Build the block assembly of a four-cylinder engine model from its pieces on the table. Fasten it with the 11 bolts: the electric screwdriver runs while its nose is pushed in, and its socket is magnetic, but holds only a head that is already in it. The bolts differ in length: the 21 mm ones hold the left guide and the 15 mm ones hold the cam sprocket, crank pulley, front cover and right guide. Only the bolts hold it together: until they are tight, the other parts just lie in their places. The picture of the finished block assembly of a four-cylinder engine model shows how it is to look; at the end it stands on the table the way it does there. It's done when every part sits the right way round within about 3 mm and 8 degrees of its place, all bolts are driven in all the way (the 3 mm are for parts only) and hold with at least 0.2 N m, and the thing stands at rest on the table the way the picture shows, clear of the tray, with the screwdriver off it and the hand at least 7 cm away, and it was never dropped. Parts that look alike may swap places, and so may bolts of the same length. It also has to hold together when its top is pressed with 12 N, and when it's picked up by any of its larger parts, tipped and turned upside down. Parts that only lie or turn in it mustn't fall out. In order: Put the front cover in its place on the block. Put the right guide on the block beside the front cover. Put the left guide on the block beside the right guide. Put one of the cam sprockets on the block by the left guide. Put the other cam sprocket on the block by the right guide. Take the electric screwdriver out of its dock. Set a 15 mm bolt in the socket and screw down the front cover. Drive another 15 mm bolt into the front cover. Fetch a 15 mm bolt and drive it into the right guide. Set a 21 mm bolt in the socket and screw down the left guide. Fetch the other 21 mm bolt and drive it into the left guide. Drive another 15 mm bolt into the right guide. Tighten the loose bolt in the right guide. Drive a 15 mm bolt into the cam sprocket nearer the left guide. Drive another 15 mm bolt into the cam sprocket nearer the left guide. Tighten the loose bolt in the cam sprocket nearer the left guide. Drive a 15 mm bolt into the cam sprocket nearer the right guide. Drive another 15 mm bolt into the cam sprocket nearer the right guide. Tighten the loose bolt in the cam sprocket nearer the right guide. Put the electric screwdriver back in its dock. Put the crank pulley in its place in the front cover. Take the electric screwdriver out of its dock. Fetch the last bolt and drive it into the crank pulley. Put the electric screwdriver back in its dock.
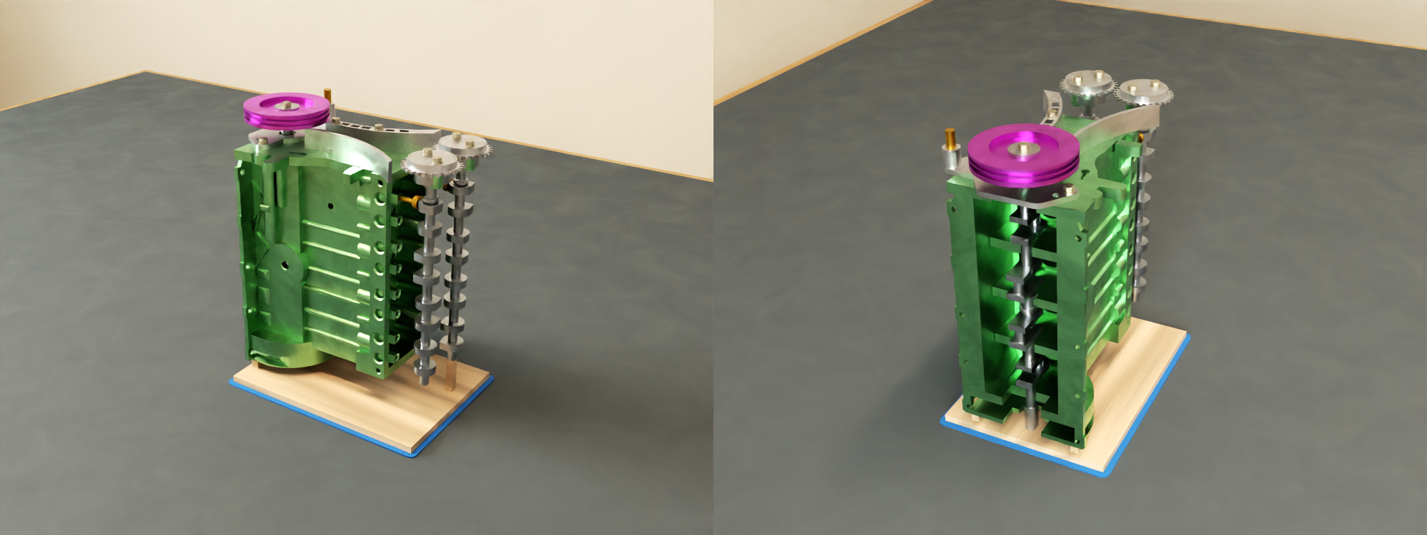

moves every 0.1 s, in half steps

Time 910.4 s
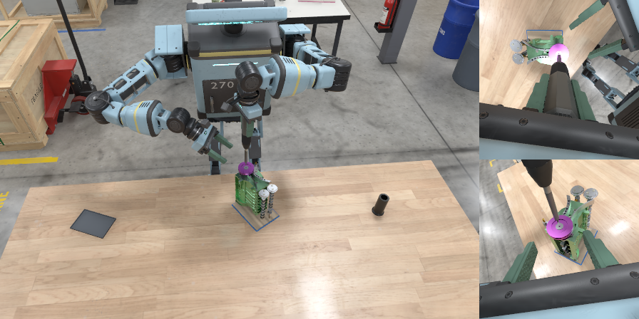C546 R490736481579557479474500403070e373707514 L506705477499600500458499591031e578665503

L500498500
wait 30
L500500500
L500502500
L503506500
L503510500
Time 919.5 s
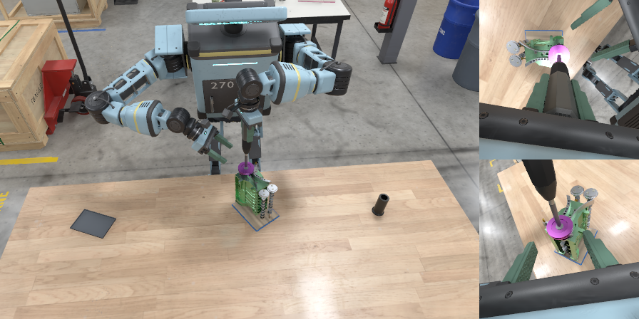C546 R490735481579557479474500403070e373707514 L507711476498600500458499591031e579668502

L500510500
L500512500
L501510499
hold
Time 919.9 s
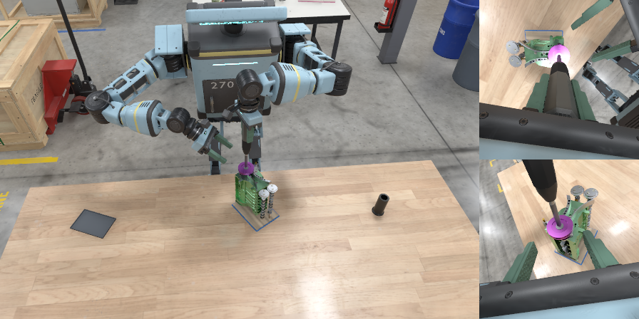C546 R490736481579557479474500403070e373707514 L507711476498600500458499591031e579669502

hold
hold
hold
hold
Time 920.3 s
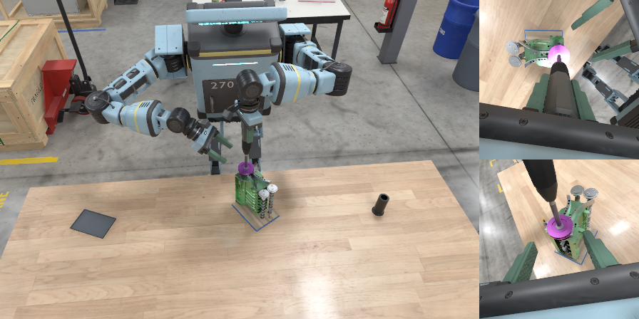C546 R490736481579557479474500403070e373707514 L507711476498600500458499591031e580669502

hold
hold
hold
hold
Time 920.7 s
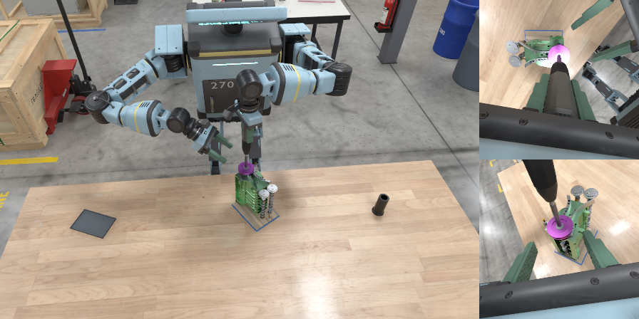C546 R490736481579557479474500403070e373707514 L507711476498600500458499591031e580669502

hold
hold
hold
hold
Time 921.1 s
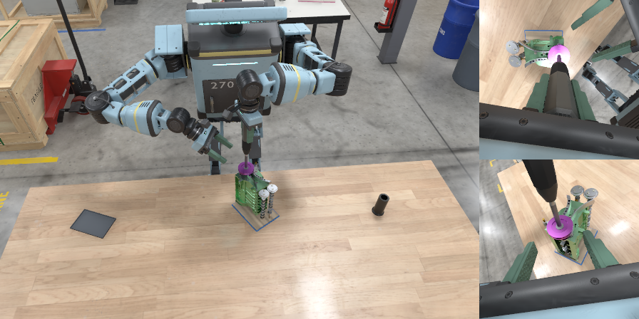C546 R490736481579557479474500403070e373707514 L507711476498600500458499591031e580669502

hold
hold
hold
hold
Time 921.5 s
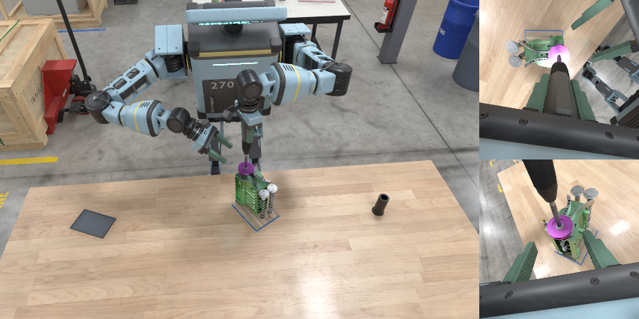C546 R490735481579557479474500403070e373707514 L507712476498600500458499591031e580669502

hold
hold
hold
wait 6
R501502499
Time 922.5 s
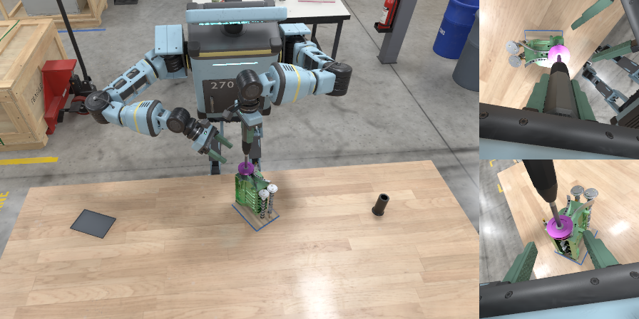C546 R490735481579557479474500403070e373707514 L507712476498600500458499591031e580669502

R508508497
R517516497e515506487
R528524493
R538528489
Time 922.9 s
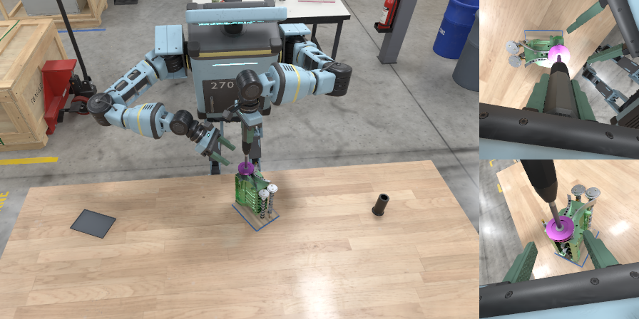C546 R493738480579557479474500403070e376708512 L507712476498600500458499591031e580669502

R543534488
R542534487
R541532489
R535526492
